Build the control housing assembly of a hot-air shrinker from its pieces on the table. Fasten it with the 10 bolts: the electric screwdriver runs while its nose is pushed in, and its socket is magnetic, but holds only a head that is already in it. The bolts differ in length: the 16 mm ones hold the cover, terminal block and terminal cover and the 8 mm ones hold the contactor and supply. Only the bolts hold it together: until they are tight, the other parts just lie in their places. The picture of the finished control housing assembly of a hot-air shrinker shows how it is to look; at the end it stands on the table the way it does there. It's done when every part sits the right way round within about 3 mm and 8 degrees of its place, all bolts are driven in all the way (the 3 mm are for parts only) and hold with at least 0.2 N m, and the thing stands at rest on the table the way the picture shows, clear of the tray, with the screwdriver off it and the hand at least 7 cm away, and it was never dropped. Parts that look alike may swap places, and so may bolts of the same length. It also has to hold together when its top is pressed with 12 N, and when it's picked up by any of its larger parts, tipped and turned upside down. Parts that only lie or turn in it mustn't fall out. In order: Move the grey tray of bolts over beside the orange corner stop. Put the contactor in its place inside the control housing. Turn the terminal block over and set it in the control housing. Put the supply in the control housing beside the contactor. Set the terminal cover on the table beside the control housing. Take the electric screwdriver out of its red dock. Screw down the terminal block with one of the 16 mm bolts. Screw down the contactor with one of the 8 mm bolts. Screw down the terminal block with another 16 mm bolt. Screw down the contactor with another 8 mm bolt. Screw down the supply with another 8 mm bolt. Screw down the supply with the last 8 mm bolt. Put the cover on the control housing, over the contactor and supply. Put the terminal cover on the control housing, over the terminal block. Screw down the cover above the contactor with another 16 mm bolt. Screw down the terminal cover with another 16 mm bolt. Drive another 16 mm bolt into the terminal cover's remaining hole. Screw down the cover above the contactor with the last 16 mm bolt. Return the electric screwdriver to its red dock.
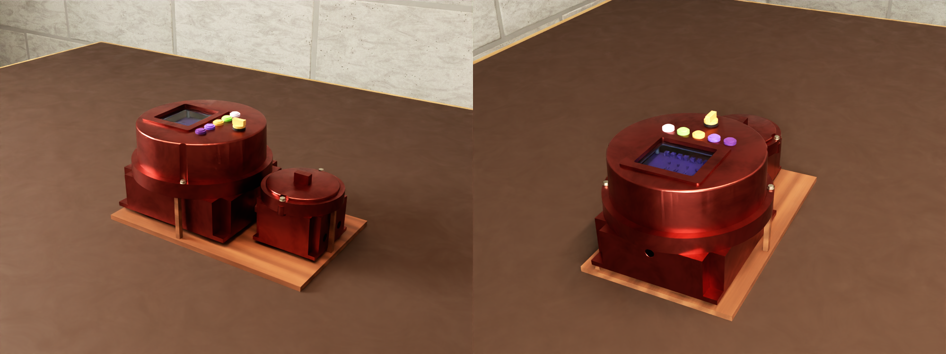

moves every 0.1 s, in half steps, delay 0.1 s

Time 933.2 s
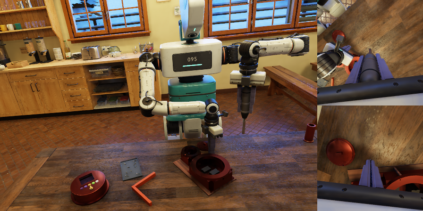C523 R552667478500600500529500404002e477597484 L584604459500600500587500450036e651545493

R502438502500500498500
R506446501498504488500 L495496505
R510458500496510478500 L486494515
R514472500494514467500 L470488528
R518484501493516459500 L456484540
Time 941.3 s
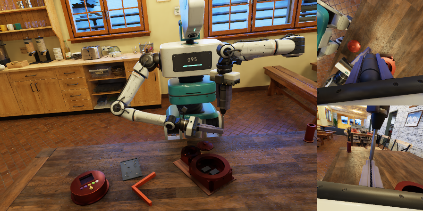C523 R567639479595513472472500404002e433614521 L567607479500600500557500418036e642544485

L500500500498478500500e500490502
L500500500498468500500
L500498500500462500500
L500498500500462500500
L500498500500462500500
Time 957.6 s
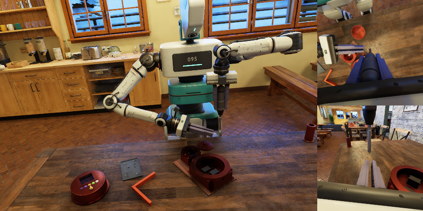C523 R550643479591529472465520408008e419601524 L560608478500600500599500485036e632540481

R411528493551518522500 L409526482500520500500
R409526492551520523500 L405528480498520500500
R409528492551524523500 L405530480498520502500e408512476
R407528492549528524500 L407530480498522502500
R405528492545530525500 L417534480498520502500
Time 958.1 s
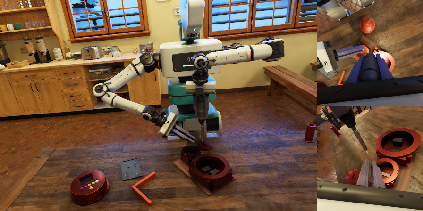C523 R525651477576560476441549436008e410586528 L534616472501600500594499467036e607544473

R406526494543532525500 L432542484498514502500
R405526492541536527500 L457550489498510502500
R403526493539538528500 L479556496
R405524490535538528500 L493550497
R403524493533540529500 L500538498500500500500e494514499
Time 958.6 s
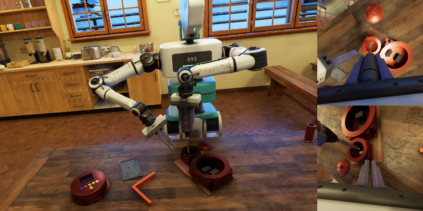C523 R499658475552584484415549481008e407579531 L521630470500600499590500457036e596553471

R403522493530542529500 L500522500
R403522493528544532500 L500508500
R404522495524544532500
R408520496520544531500 L500498500
R412518495517542529500
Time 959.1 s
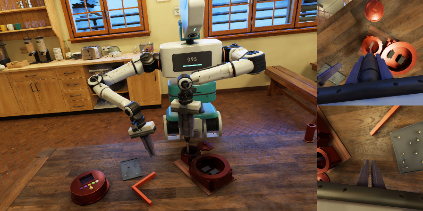C523 R472664474521598493407522529008e407578529 L521635469500600499590500457036e595554471

R422516496515540528500e505498483
R440510496510530523500
R463506496505518515500
R482504499503508508500
hold
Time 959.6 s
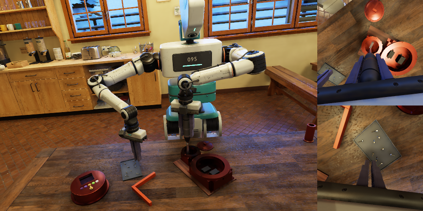C523 R456667473500600500417500556008e408578526 L521635469500600499590500457036e595554471

L500498500
hold
hold
hold
hold
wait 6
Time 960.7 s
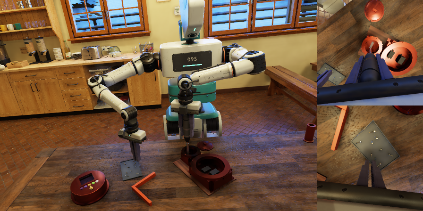C523 R455667473500600501417500556008e408578526 L521635469500600499590500457036e595554471

hold
hold
hold
hold
hold
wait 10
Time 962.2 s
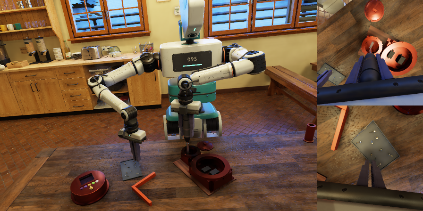C523 R455667473500600501417500556008e408578526 L521635469500600499590500457036e595554471

hold
hold
hold
hold
hold
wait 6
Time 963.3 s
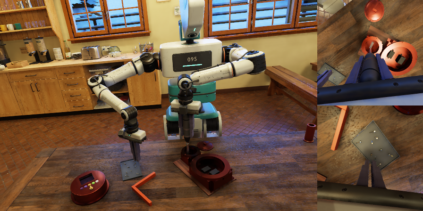C523 R455667473500600501417500556008e408578526 L521635469500600499590500457036e595554471

hold
hold
hold
hold
hold
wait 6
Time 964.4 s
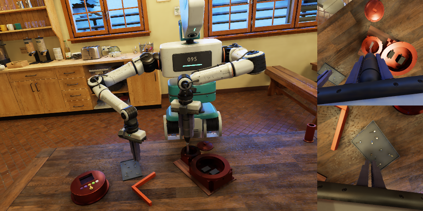C523 R455667473500600501417500556008e408578526 L521635469500600499590500457036e595554471

hold
hold
hold
hold
hold
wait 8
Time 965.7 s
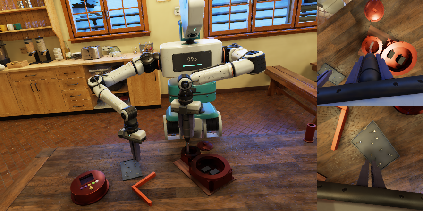C523 R455667473500600501417500556008e408578526 L521635469500600499590500457036e595554471

hold
hold
hold
hold
hold
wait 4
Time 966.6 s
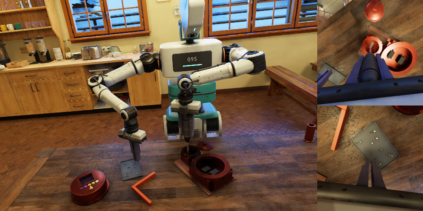C523 R455667473500600501417500556008e408578526 L521635469500600499590500457036e595554471

hold
hold
hold
hold
hold
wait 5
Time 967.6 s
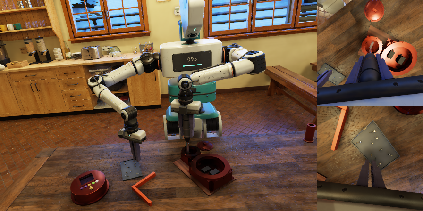C523 R455667473500600501417500556008e408578526 L521635469500600499590500457036e595554471

hold
hold
hold
hold
hold
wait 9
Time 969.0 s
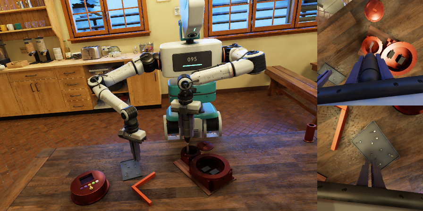C523 R455667473500600501417500556008e408578526 L521635469500600499590500457036e595554471

hold
hold
hold
hold
hold
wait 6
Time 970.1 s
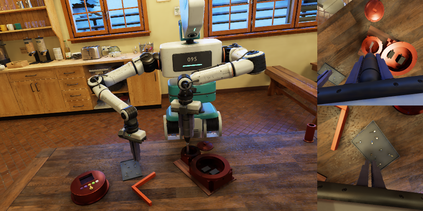C523 R455667473500600501417500556008e408578526 L521635469500600499590500457036e595554471

hold
hold
hold
hold
hold
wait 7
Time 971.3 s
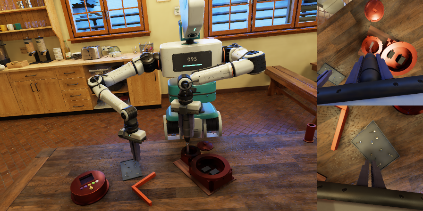C523 R455667473500600501417500556008e408578526 L521635469500600499590500457036e595554471

hold
hold
hold
hold
hold
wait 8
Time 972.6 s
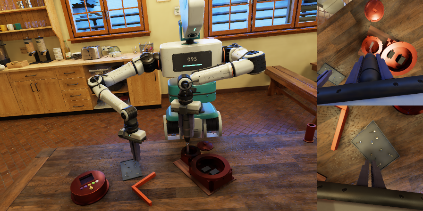C523 R455667473500600501417500556008e408578526 L521635469500600499590500457036e595554471

hold
hold
hold
hold
hold
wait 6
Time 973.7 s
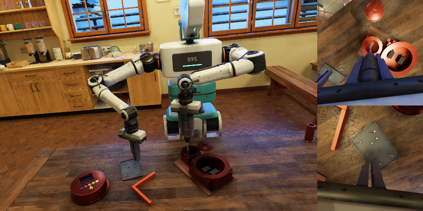C523 R455667473500600501417500556008e408578526 L521635469500600499590500457036e595554471

hold
hold
hold
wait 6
R497502496496500503500 L500500502
R492506491491500506500 L502502502
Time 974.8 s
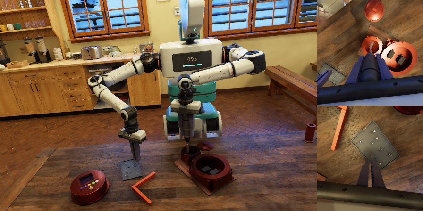C523 R455667472500600500417500556008e408578526 L521635469500600499590500457036e595554471

R487514484485498509500 L504504501
R484518476478498514500 L504504501
R483520475478498514500 L502506500
R488520480484498511500 L500504500
R492518487489498506500 L500504500
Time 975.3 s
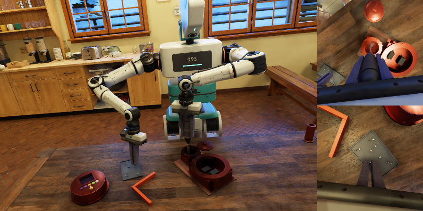C523 R451671467490598484416500554008e408580527 L522637470500600499591500457036e596555471

R495514495 L500504500
R498510500 L500506500
R500506500500500500503 L500508500
R500502498500500500503 L500510500
R500500498500500500503 L500512500
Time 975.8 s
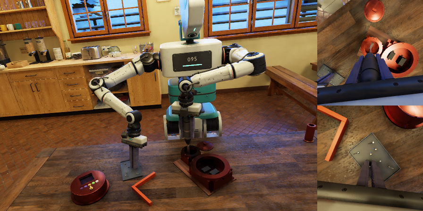C523 R451674466488597481416500554008e408581527 L522638470500600499591500457036e595556471

R500500498500500500503
R500500500500500500496
hold
L500498500
hold
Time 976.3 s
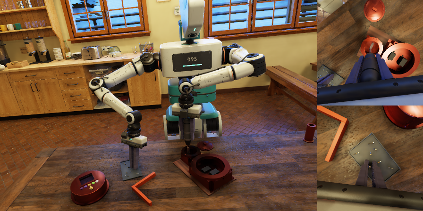C523 R451674466488597481416500554011e408581527 L522640470500600499590500457036e596557471

R500500500
R500498500
R500492500 L500500500
R497488492
R491488483
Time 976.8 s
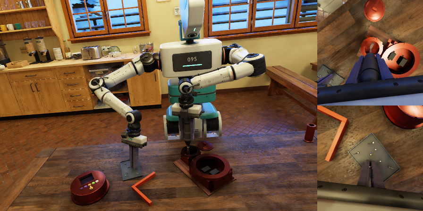C523 R451673466488597481416500554006e408580527 L522640469500600499590500457036e595557471

R486492478
R485498474
R490506479
R496510491
R498510498
